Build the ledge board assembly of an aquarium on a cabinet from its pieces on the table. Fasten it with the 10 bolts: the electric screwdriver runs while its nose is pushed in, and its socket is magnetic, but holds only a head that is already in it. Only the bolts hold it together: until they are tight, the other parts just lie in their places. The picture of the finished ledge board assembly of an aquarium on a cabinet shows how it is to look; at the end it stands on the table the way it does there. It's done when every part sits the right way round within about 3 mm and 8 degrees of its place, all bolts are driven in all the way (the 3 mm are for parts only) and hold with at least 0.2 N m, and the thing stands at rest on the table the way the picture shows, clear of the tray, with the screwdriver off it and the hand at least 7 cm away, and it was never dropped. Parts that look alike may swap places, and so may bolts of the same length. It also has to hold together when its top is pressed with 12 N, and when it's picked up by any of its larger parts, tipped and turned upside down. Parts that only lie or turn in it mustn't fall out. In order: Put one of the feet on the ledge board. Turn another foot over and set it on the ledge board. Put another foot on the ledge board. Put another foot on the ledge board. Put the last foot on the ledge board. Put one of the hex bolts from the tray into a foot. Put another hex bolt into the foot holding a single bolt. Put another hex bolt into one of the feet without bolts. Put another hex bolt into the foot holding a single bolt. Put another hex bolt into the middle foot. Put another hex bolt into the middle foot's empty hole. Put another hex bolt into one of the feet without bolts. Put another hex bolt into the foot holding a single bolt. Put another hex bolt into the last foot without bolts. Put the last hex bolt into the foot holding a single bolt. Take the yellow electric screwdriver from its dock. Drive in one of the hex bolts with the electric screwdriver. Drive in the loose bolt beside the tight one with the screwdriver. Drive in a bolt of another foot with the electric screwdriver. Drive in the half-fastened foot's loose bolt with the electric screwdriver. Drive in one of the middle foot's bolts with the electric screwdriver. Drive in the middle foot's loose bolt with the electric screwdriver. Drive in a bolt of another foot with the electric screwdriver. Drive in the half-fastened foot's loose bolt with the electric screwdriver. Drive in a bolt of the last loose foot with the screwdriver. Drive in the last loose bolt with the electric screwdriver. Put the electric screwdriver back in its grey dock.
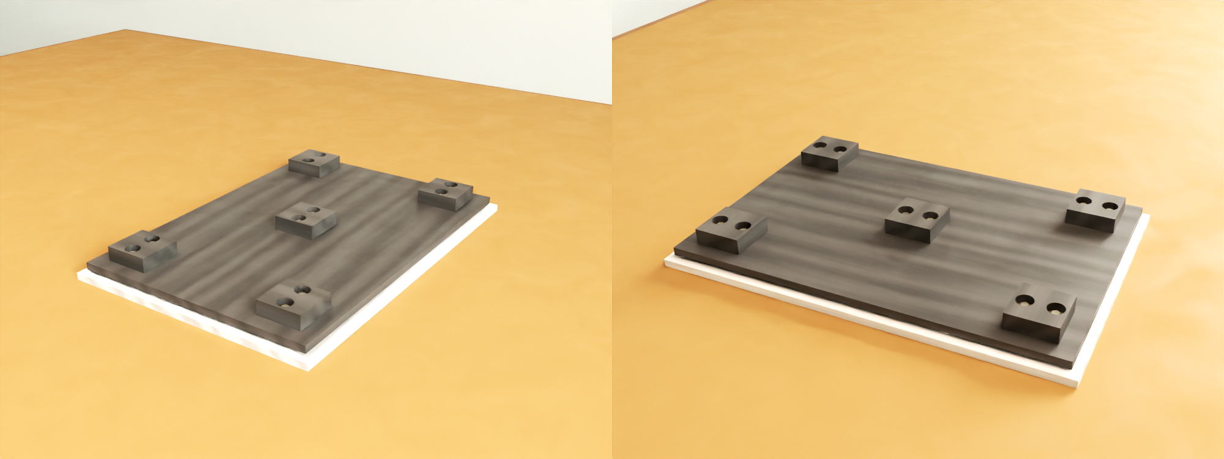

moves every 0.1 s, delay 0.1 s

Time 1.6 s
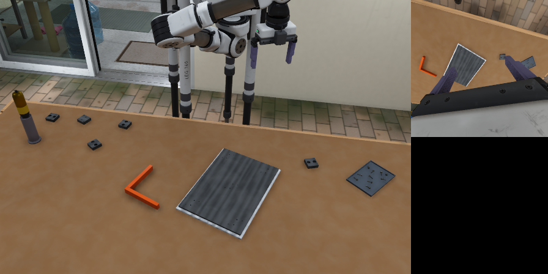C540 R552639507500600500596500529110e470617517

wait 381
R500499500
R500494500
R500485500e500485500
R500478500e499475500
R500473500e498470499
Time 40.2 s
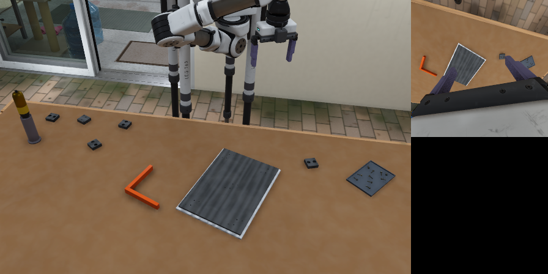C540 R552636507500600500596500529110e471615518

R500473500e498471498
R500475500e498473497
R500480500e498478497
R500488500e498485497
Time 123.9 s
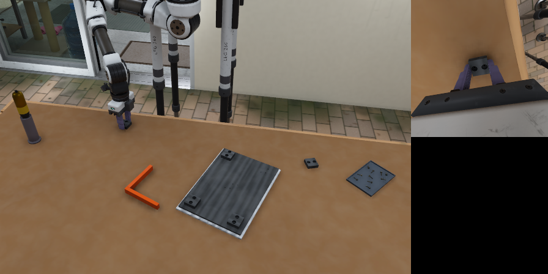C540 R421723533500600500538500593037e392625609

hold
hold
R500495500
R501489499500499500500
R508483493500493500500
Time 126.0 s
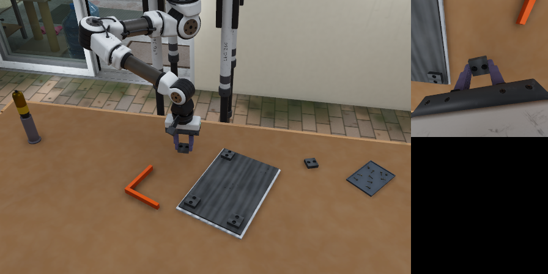C540 R485709481500600500400500506037e409625528

R543501465499463500500
R542501465499463500500
R541502465499463500500
R541504465500464499500
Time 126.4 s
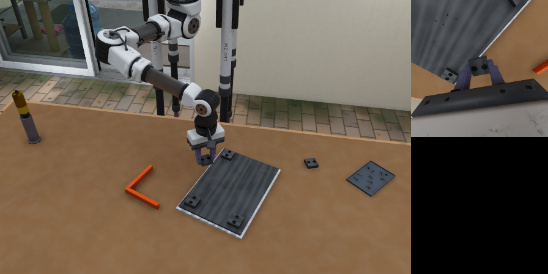C540 R503709466500600500412500453037e425629512

R540506466500465499500
R535510471499470500500
R527513476498476500500
R516513485499485500500
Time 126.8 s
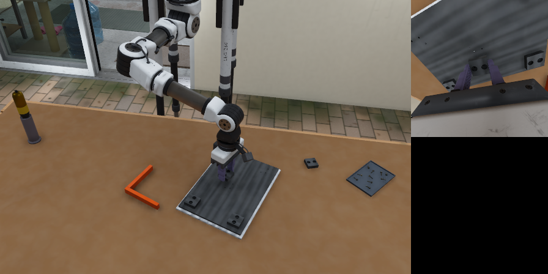C540 R520713453500600500443500418037e443634501

R507511493500493500500
R501508498
R500507499
R500505500
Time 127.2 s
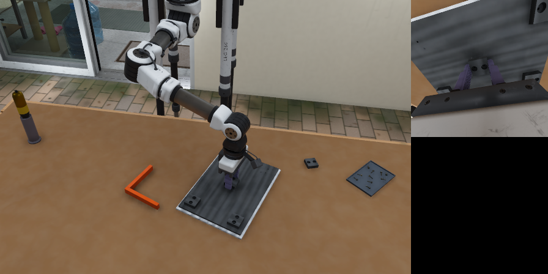C540 R523717450500600500452500412037e449637499

R500503500
hold
hold
R500500500
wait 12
R500501500
R500502501501500499500
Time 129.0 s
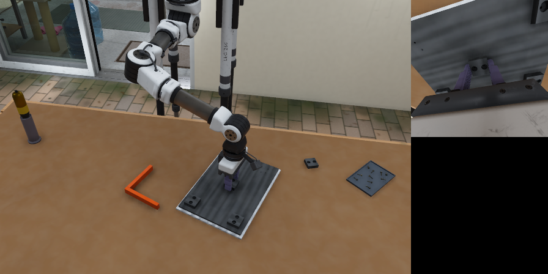C540 R523718450500600500452500412037e449638499

R500503501
R500502500
R500502500
hold
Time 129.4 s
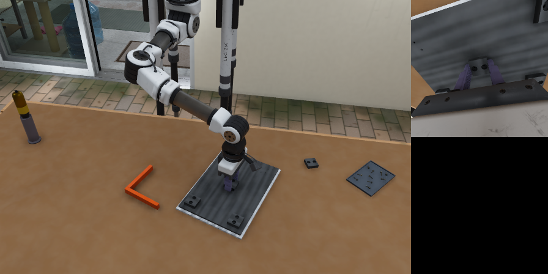C540 R523719450501600501452501412037e449639499

R500501500
R500501500
R500502499
hold
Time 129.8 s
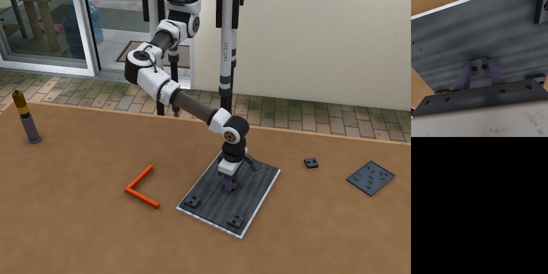C540 R523720450501600501452501412037e449639499

hold
R500501500
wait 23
R500501500500500500515
hold
hold
hold
hold
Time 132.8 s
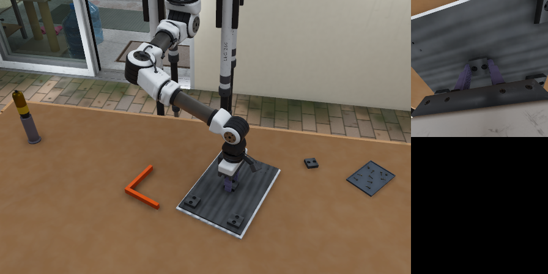C540 R523720450501600501452502412044e450639499

hold
hold
R500497500
R500492500
R499483502500501500500
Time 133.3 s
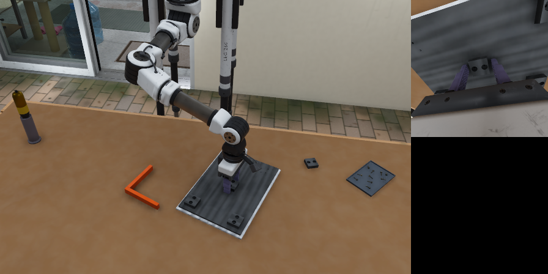C540 R523720450501600501452501412052e449639499

R497475505500503500500
R493470515500508500500
R488469526500513500500
R484471534500517500500
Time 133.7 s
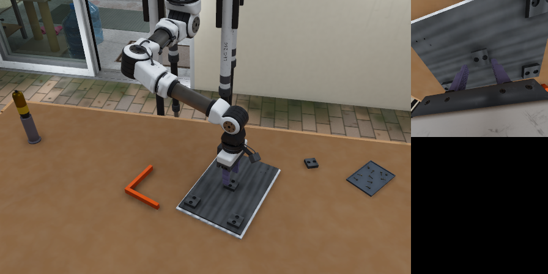C540 R521710453501600501447501415052e446633500

R481474538500519501500
R482477538500519501500e472483518
R484481535500518500500
R486485529500516500500
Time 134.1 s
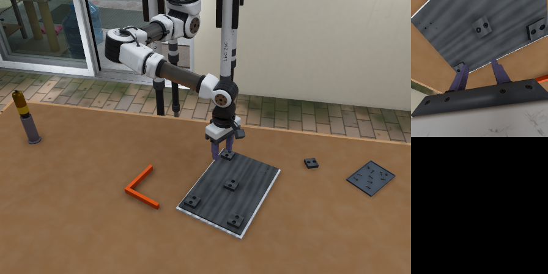C540 R513698470500600499425500434052e431623509

R488488524501513500500
R492491518501509500500
R495495511500505500500
R498498506
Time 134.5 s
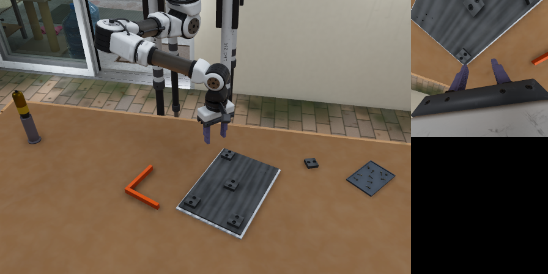C540 R509693479501600499415500447052e426620513

R499499502501501500500
hold
hold
hold
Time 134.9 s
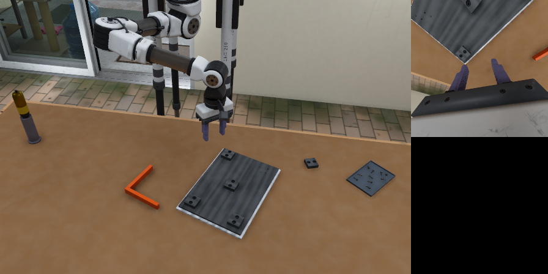C540 R508692480501600500414500449052e425619514

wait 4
B500503500
B499507500
B498511500
B498514500
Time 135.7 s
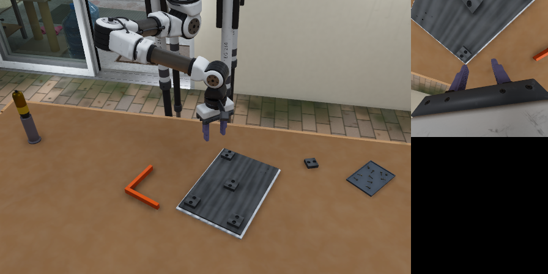C540 R509692480501600500414500449052e426619514

B497518500
B497523500
B496526500
B496529500
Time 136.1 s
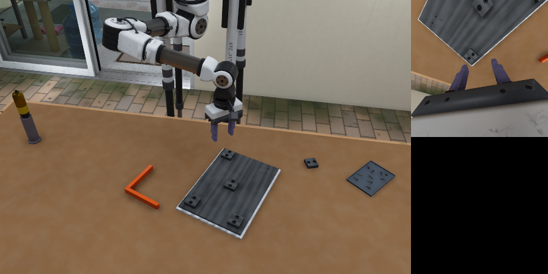C540 R517692480501600500414500449052e434619514

B495532500
B495535500
B495538500
B495540500
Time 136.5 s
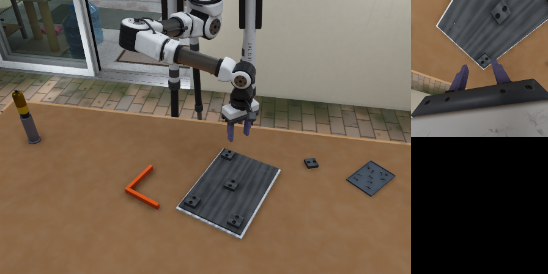C540 R530692480501600500414500449052e447619514

B494542500
B494543500
B494544500
B493545501
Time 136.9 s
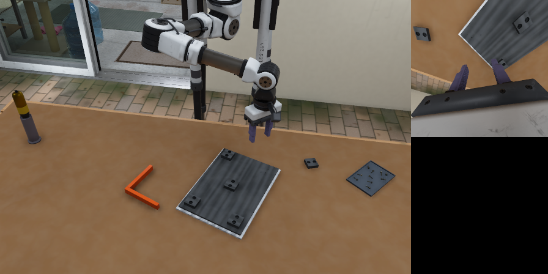C540 R548692479501600500414500449052e465619513

B493545501
B493545500
B494545500
R500501500 B494544500
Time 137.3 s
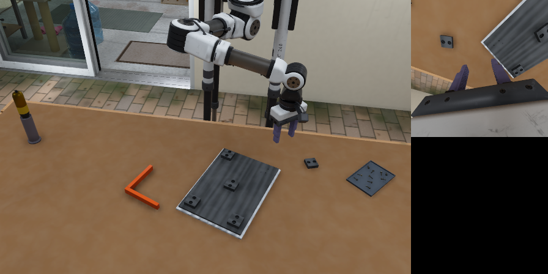C540 R568692479501600500414500449052e485619513

B494543500
B494541500
B494540500
B495537500
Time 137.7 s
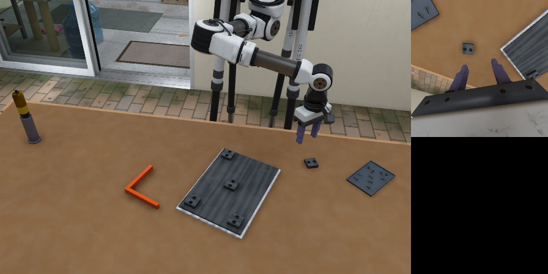C540 R587693478501600500414500449052e504619512

B495535500
B496532500
B496529500
B496526500
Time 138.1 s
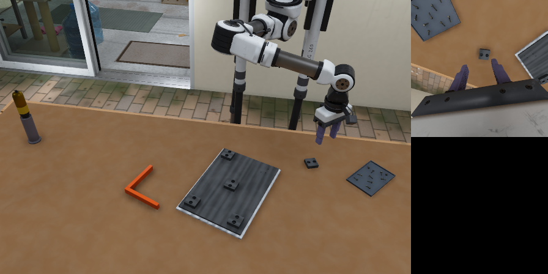C540 R602693478501600500414500449052e519619512

B497522500
B497518500
B498514500
B498511500
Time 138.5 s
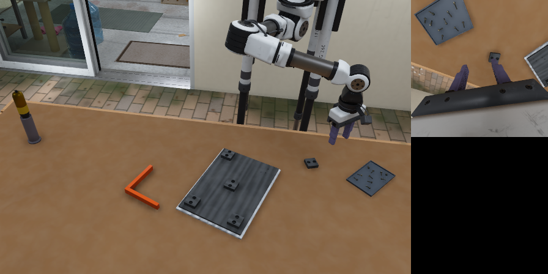C540 R612693478500600500414500449052e529619512

B499507500
hold
hold
hold
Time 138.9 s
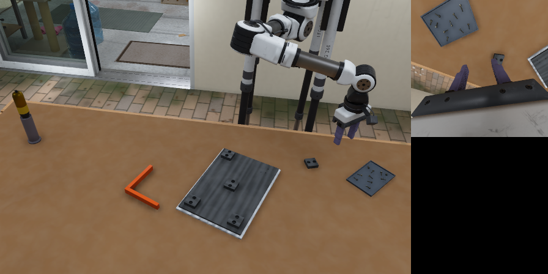C540 R615693478500600500414500449052e532619512

hold
hold
hold
hold
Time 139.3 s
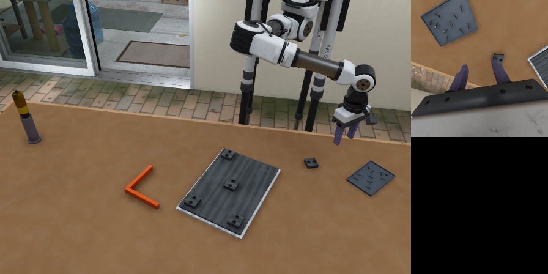C540 R615693478501600500414500449052e532619512

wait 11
R499497500
R498494501500501500500
R489503502500506500500
R477517503500512500500
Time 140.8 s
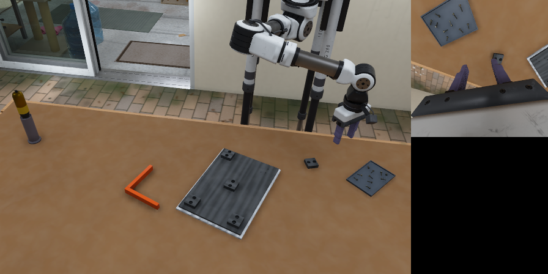C540 R615691478501600500414500449052e531619512

R468530505500517500500
R465538506500519500500
R468542505500517500500
R474544504500513500500
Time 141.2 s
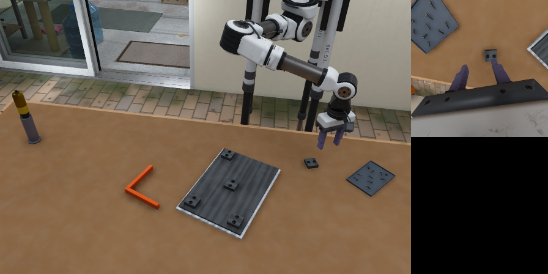C540 R601705480501600500404500473052e521625520

R484539503500508501500
R493532501500504501500
R498522500
R500514500
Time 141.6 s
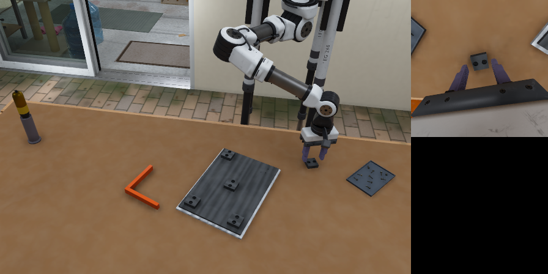C540 R595719481500600500401500483052e519630520

R500507500
hold
hold
hold
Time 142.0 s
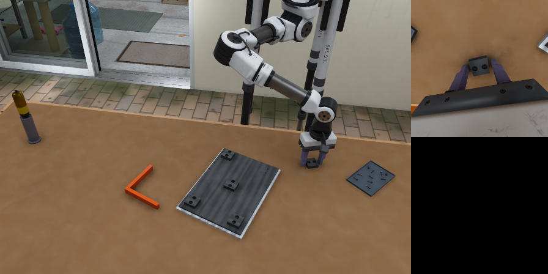C540 R595723481500600500401500483052e520632520

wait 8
R500500500500500500460
R500500500500500500460
R500500500500500500460
hold
R500500500500500500462
hold
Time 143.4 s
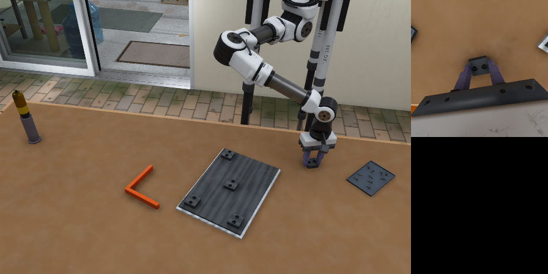C540 R595723481500600500401500483038e520632520

hold
R500495500
R499489499
R493481498500496500500
R485475495500491500500
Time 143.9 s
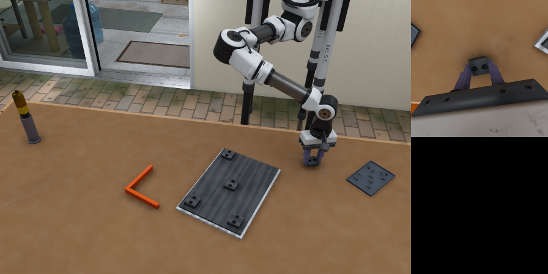C540 R594720481500600500402500482037e520631520

R472475492500482499500
R459480488500474500500
R451486486501470500500
R449491485500468500500
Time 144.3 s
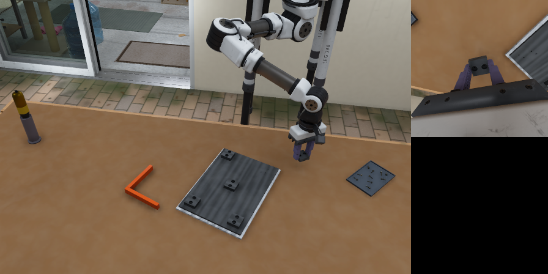C540 R581710476500600499411500454037e514625528

R449497485500468500500
R451503486500469500500
R460510488500474500500
R471516491499481500500
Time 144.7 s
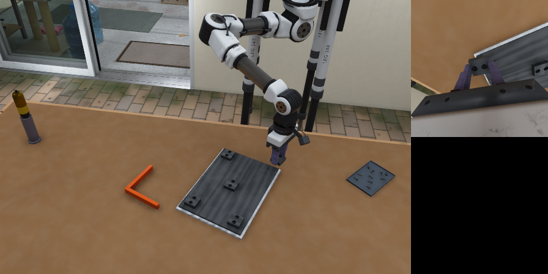C540 R560710470501600500440501420037e507625538

R484517495499489501500
R494513499
R499509500
R500506500
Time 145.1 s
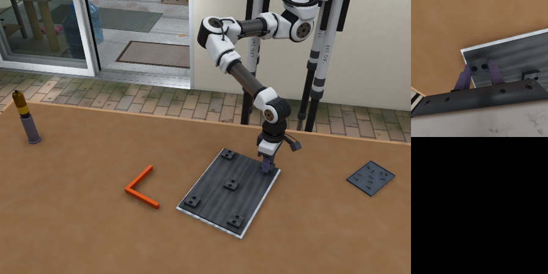C540 R554716468500600500451500413037e506629540

R500504500
R500503500
R500502500
hold
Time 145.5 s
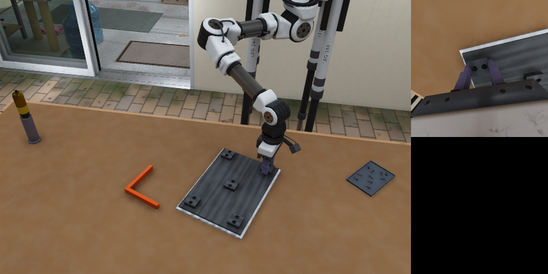C540 R554718468500600500451500413037e506630539

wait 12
R500501500
hold
R500502499
R500502499
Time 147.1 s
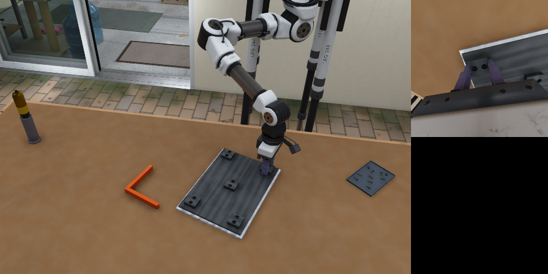C540 R554718468500600500451500413037e506630539

R500502500
hold
R499501500
R499502500
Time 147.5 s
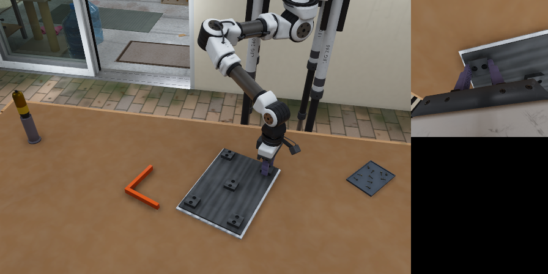C540 R554719468500600500451500413037e506630539

R500502500
R500502500
R500502500
hold
hold
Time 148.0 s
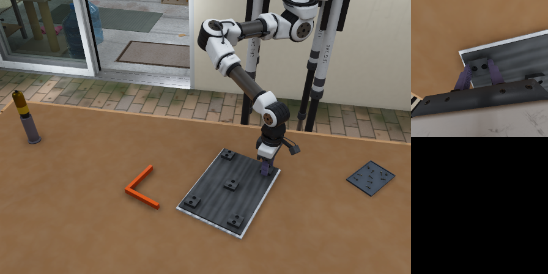C540 R554719468500600500451500413037e506631539

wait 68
R500501500500500500515
hold
hold
hold
hold
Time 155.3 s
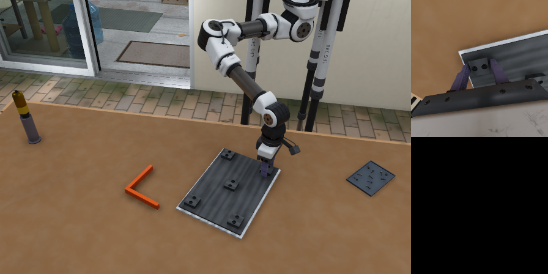C540 R554720468500600500451500413052e506631539

R500496500
R500491500
R508485499501502500500
R519481498501504500500e505494491
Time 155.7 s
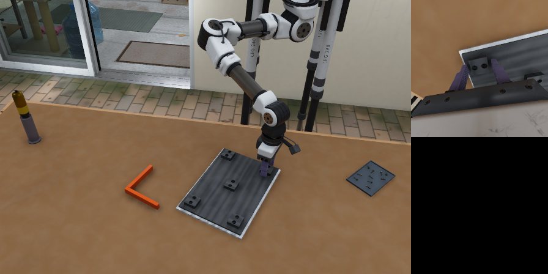C540 R554718468500600500451500413052e506630539

R534482496501507500500
R545488494501511501460
R551493493502513501460
R553496493502513501460
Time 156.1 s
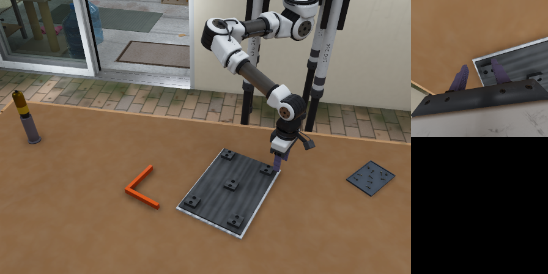C540 R567711467500600501442501418052e510627532

R553498494502513501461
R554499494502513501500
R554501493501513501500
R554503493501513501500
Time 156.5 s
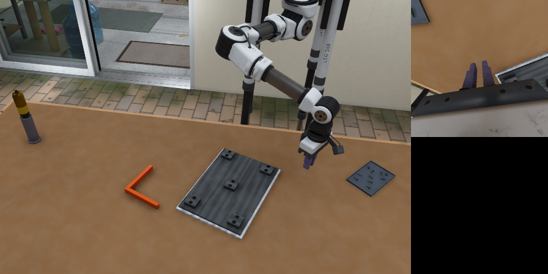C540 R590710464498600504428502431012e523627517

R553505494502513501500
R553505494502513501500
R552508494501512501500
R549511495500512502500
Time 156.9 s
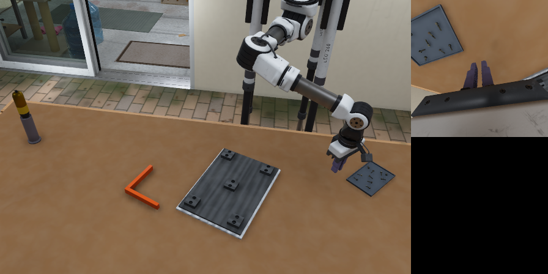C540 R612712462497600507416502446011e540630504

R538515496500509501500
R524518496500506500500
R512516497500503500500
R505512499
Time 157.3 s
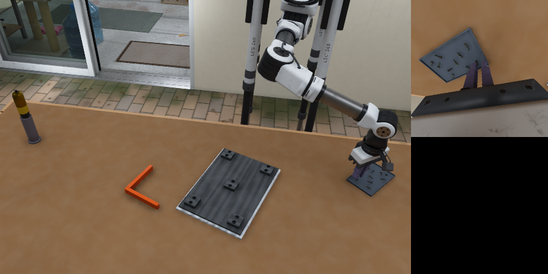C540 R629718460497600509409501458011e554634497

R501507500
R500506500
R500505500
R500504500
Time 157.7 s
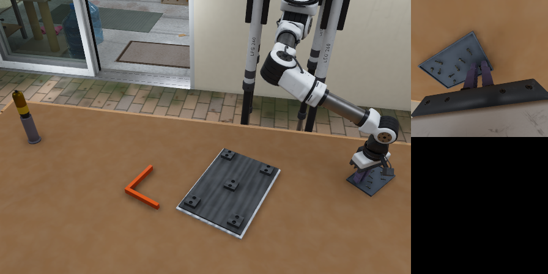C540 R630722460497600509409500459011e556637497

R500502500
R500502500
hold
hold
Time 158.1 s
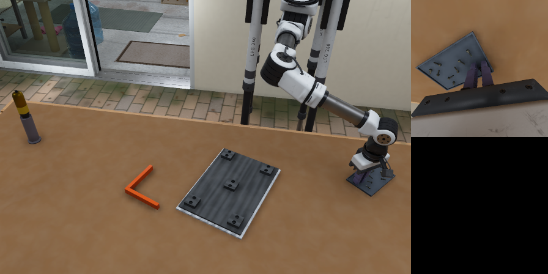C540 R630723460497600508409500459011e556637497

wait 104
R500501500500500500489
hold
hold
hold
hold
hold
